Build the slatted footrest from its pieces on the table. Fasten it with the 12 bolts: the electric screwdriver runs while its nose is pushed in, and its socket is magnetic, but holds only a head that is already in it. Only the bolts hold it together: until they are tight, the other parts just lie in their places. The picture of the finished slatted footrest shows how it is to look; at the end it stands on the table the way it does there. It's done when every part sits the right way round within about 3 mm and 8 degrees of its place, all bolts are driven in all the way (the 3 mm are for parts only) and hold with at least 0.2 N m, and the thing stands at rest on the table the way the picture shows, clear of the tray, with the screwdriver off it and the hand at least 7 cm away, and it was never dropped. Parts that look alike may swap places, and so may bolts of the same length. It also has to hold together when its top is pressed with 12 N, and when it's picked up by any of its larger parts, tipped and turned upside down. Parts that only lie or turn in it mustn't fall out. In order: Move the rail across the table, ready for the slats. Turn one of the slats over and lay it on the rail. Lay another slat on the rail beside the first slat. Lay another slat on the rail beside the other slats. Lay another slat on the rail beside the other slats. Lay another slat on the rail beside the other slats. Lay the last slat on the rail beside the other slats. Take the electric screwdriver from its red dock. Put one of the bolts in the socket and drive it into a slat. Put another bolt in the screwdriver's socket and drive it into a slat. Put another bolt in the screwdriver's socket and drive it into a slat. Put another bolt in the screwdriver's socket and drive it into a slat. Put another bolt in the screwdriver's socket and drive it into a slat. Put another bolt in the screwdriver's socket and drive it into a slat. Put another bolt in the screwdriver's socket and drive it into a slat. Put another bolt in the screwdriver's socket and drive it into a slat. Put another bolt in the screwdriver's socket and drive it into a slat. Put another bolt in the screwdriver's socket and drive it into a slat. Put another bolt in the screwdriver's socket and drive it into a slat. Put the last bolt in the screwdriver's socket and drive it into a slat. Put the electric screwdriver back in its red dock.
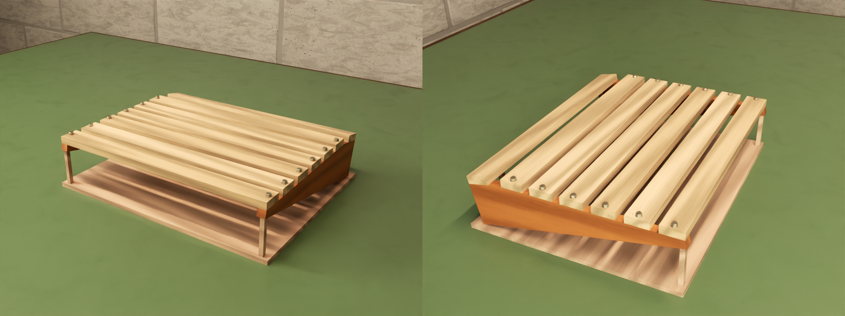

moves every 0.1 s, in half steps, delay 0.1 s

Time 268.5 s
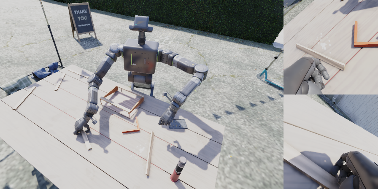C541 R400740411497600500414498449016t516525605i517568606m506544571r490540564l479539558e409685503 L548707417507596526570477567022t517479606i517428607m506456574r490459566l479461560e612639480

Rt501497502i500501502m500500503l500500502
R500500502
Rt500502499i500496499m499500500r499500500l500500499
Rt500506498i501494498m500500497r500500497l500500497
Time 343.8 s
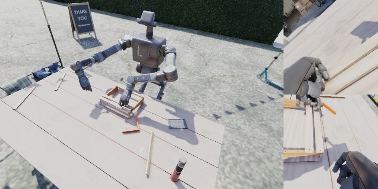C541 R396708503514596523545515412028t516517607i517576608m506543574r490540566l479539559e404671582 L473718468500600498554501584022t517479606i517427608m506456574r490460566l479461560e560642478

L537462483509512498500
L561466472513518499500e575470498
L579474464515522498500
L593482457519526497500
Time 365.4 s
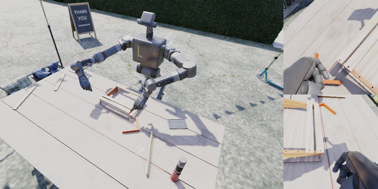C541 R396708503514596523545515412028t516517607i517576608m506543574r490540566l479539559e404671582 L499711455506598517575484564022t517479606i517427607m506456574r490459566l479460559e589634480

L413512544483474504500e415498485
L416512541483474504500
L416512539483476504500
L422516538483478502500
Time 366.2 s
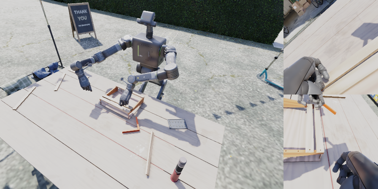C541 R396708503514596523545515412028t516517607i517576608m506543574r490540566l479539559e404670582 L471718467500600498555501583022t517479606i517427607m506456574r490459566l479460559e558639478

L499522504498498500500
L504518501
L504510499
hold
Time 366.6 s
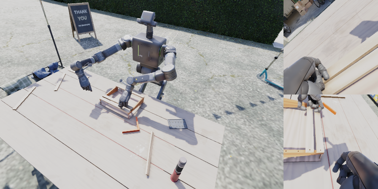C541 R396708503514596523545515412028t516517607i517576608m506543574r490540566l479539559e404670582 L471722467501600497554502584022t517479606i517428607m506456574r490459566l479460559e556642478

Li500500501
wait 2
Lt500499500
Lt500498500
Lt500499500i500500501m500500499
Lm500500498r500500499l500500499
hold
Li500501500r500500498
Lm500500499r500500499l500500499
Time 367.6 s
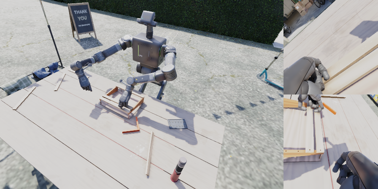C541 R396708503514596523545515412028t516517607i517576608m506543574r490540566l479539559e404670582 L471722467500600497554502584020t517478606i517429607m506456572r490459564l479460558e557642478

Lt500499500
hold
hold
hold
hold
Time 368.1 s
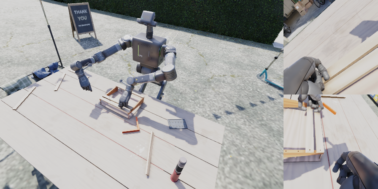C541 R396708503514596523545515412028t516517607i517576608m506543574r490540566l479539559e404670582 L471722467501600497554502584019t517477606i517429607m506456572r490459564l479460558e557642478

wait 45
L502498499
L505496495
L508496492
L510496492
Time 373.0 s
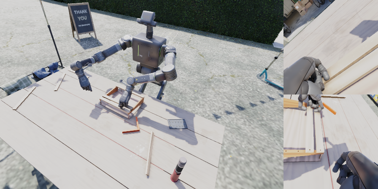C541 R396708503514596523545515412028t516517607i517576608m506543574r490540566l479539559e404670582 L472722466501600497554502584019t517477606i517429607m506456572r490459564l479460558e557642478

L510496494
L510496494
L508496494
L508498492
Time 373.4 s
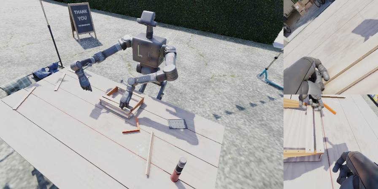C541 R396708503514596523545515412028t516517607i517576608m506543574r490540566l479539559e404670582 L473721465501600497554502584019t517477607i517429607m506456572r490459564l479460558e559642478

L510498492
L510498492
L511498490
L511498490
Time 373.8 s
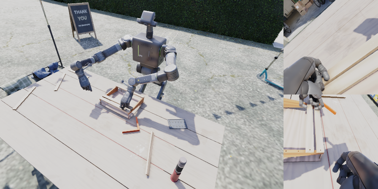C541 R396708503514596523545515412028t516517607i517576608m506543574r490540566l479539559e404670582 L474721464501600498555502584020t517478607i517429607m506456572r490459564l479460558e561642478

L507498496
L501498504
L498498510
L497498512
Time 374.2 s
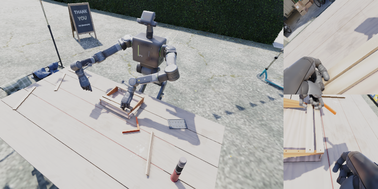C541 R396708503514596523545515412028t516517607i517576608m506543574r490540566l479539559e404670582 L475721464501600497554502584020t517478607i517429607m506456572r490459564l479460558e561642478

L495498511
L495498511
L495498511
L495498511e490496500
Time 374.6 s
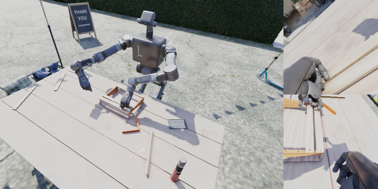C541 R396708503514596523545515412028t516517607i517576608m506543574r490540566l479539559e404670582 L474721466501600497554502584019t517477606i517429607m506456572r490459564l479460558e560642478

L494498509
L492498506
L492496506
L494498509
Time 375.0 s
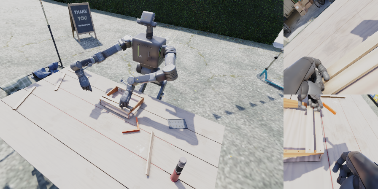C541 R396708503514596523545515412028t516517607i517576608m506543574r490540566l479539559e404671582 L472721467501600497554502584019t517477606i517429607m506456572r490459564l479460558e558641478

hold
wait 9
Lt500501500m500500501r500500501l500500501
L502496500t500502500i500499501m500500502r500500502l500500502
L502494500i500498501m500500503
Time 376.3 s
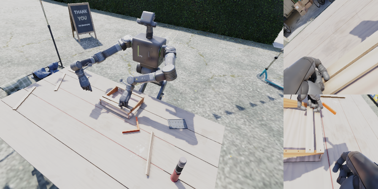C541 R396708503514596523545515412028t516517607i517576608m506543574r490540566l479539559e404671582 L471721468501600497554502584019t517477606i517429607m506456572r490459564l479460558e557642478

L502484499m500500502
L505474497502502500500
L516466492504504501500
L535462484506508500500
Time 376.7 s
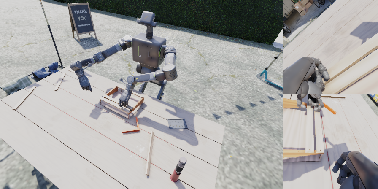C541 R396708503514596523545515412028t516517607i517576608m506543574r490540566l479539559e404671582 L472718468501600498555501583022t517479606i517427608m506456574r490459566l479460559e559639478

L556466473511514499500e569468497
L577474466515520498500
L593482457519524497500
L599486457521528497500
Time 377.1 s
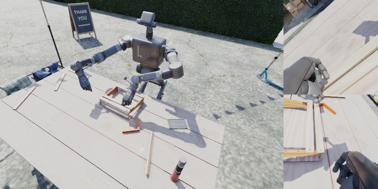C541 R396708503514596523545515412028t516517607i517576608m506543574r490540566l479539559e403671582 L483713462502600506563494577022t517479606i517427608m506456574r490459566l479460559e576634478

L600486453521528497500e591490517
L599486451521528497500
L590486453519526497500
L578490462517524498500
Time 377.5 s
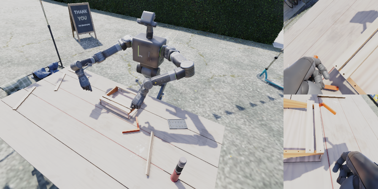C541 R396707503514596523545515412028t516517607i517576608m506543574r490540566l479539559e404671582 L500711454506598518575484564022t517479606i517427608m506456574r490459566l479460559e589633480

L559490471513520499500
L542492482509514498500
L523494491505508497500
L509496498502504499500
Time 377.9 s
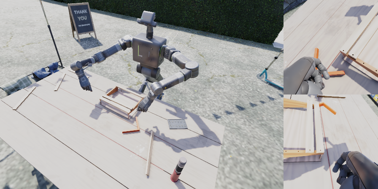C541 R396708503514596523545515412028t516517607i517576608m506543574r490540566l479539559e404671582 L513709448510596527583477551022t517479606i517427608m506456574r490459566l479460559e597636483

hold
L500498502
hold
hold
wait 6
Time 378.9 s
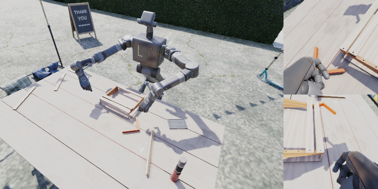C541 R396708503514596523545515412028t516517607i517576608m506543574r490540566l479539559e404671582 L514709448511596527583476550022t517479606i517427608m506456574r490459566l479460559e597636483

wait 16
L494498507498498500500
L483500512496494501500e490490498
L466502520491490502500
L450504529489486501500
L435510537485480502500
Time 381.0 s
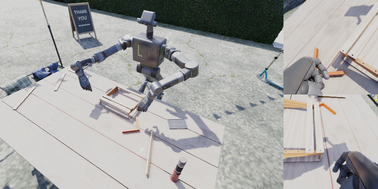C541 R396707503514596523545515412028t516517607i517576608m506543574r490540566l479539559e404670582 L509710450509597524581479555022t517479606i517427608m506456574r490459566l479460559e594634482

L422510540483478502500
L417510543483476504500e432488483
L415510545483476504500
L417510543481476503500
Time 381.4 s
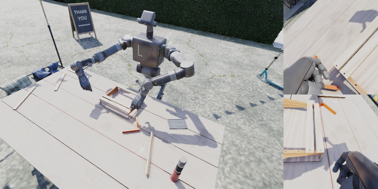C541 R396708503514596523545515412028t516517607i517576608m506543574r490540566l479539559e404671582 L496712456505599516573485567022t517479606i517427608m506456574r490459566l479460559e585633479

L418506541481476503500
L426512539483476504500
L434514535486478505500
L450518527489484503500e429518503
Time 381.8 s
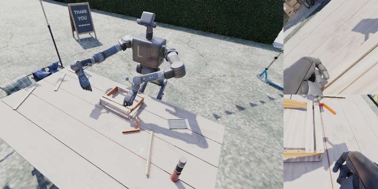C541 R396708503514596523545515412028t516517607i517576608m506543574r490540566l479539559e403672582 L480714464502600504561496579022t517479606i517427608m506456574r490459566l479460559e568635477

L464522520491490502500
L481524510496494501500
L495524505
L502516500
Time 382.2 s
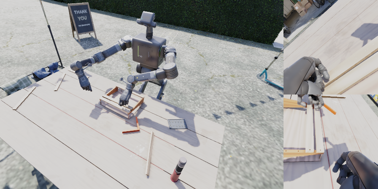C541 R396708503514596523545515412028t516517607i517576608m506543574r490540566l479539559e404671582 L472718467500600498555502584022t517479606i517427608m506456574r490459566l479460559e557638478

L502510500
L502506500
hold
hold
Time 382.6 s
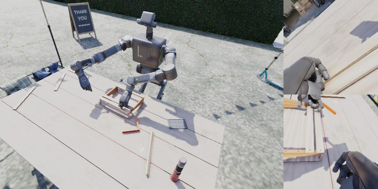C541 R396708503514596523545515412028t516517607i517576608m506543574r490540566l479539559e404671582 L471721467500600498554501584022t517479606i517427608m506456574r490459566l479460559e557640478

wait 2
Lt500496500i500504500
Lt500499500i500502500m500500499
Li500501499m500500498r500500499l500500499
Lt500499499i500500499r500500498
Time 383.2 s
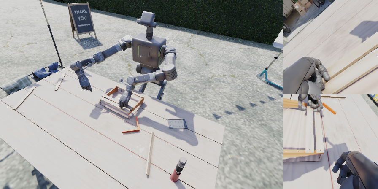C541 R396708503514596523545515412028t516517607i517576608m506543574r490540566l479539559e404671582 L471721467500600498554501584019t517477606i517429607m506456573r490459565l479460559e557640478

Lt500499500l500500498
Lt500499500i500501500m500500499
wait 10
Lt500497499i500503499
Lt501494498i501506498m500500498r500500498l500500498
Lt501491497i501508497m500500497r500500497
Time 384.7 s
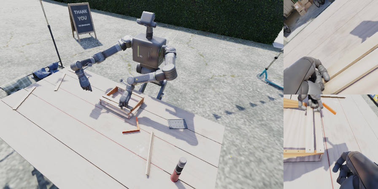C541 R396708503514596523545515412028t516517607i517576608m506543574r490540566l479539559e404671582 L471721467500600498554501584014t517474605i517433606m506456572r490459564l479460557e557640478

Lt501492498i501507498m500500497l501499498
Lm500500497r500500497l501499498
Lt501492498i501506498m500500497l501499498
Li501507498m500500497r500500497l500500498
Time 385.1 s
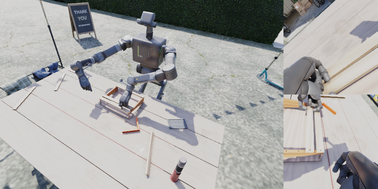C541 R396708503514596523545515412028t516517607i517576608m506543574r490540566l479539559e404671582 L471721467500600498554502584012t517472606i518434607m506456567r490459560l479459554e557640478

Lt501491497i501508497m500500497r500499497l500500498
L502498499m500500497l500500498
L502494499l500499498
L502492499m500499498r499499499
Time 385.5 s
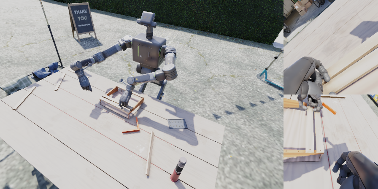C541 R396708503514596523545515412028t516517607i517576608m506543574r490540566l479539559e404671582 L471721467500600498555501584012t517472606i518434607m506456564r490459557l479459552e557640478

L502490499
L502490499r500499499
L502490500t501490496i502509497r500499499
hold
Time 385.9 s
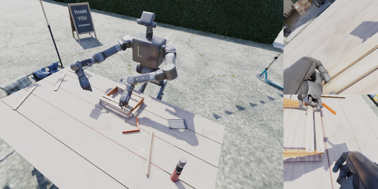C541 R396708503514596523545515412028t516517607i517576608m506543574r490540566l479539559e404671582 L472720467500600498554501584012t517472607i518435607m506455563r490458556l478459551e557640478

hold
hold
Lt500490495
hold
hold
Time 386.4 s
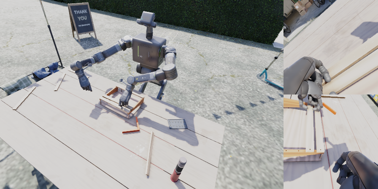C541 R396708503514596523545515412028t516517607i517576608m506543574r490540566l479539559e404671582 L472720467500600498554502584012t518472607i518435608m506455563r490457556l478459551e557640478

hold
L503502503t500493497i500506497
L504508501t500495498i500505498
L504510501t500496498i500504498
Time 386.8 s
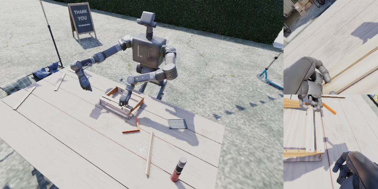C541 R396708503514596523545515412028t516517607i517576608m506543574r490540566l479539559e404671582 L471720467500600498554502584011t518471607i518435608m506455563r490457556l479458551e557640478

Li500503499m500500501r500500501l500500501
Lt500497499i500502499m500500503r500501502l500501502
Lm500501504r500501503
Lt500498499m500501504r500501503l500501503
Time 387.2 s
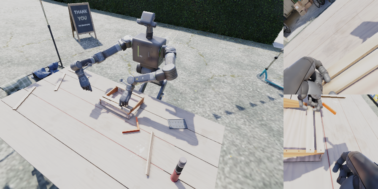C541 R396708503514596523545515412028t516517607i517576608m506543574r490540566l479539559e404671582 L471721467500600498554502584011t517471606i517435608m506455565r490458557l479459552e557640478

Lt500498500m500501503r500501503
L504502499i500502500m500500503r500501503l500501502
L507502498l500501502
L509502496m500500502r500500502
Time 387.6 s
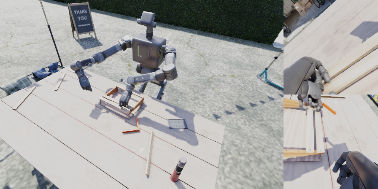C541 R396708503514596523545515412028t516517607i517576608m506543574r490540566l479539559e404671582 L471721467500600498554502584011t517471606i517435608m506456569r490459561l479460555e557640478

L514502495
L516502492m500500501r500500501l500500501
L518502492t499498499m500500501
L516502492
